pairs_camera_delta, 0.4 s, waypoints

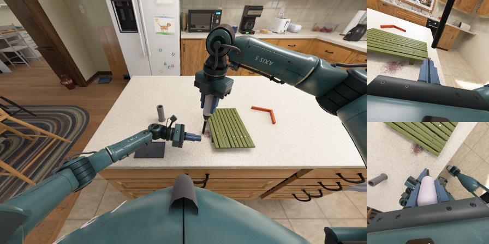R 91 -54 450, 0 70 72, 71 51 -49, 33. L 73 78 585, 98 16 7, -6 66 -75, 2. Base. Head 0 45. Camera 555, 0 -71 -71

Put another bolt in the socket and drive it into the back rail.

R: position x=-3 y=-1 z=-2 rotation rx=+0.0 ry=+0.4 rz=+0.6 grip=-33 | L: position x=+7 y=-2 z=+0 rotation rx=+3.4 ry=+0.5 rz=-2.6 grip=-1 | base forward=+0 left=+0 turn_left=+0.0 | head pan=-0.1 tilt=+0.0
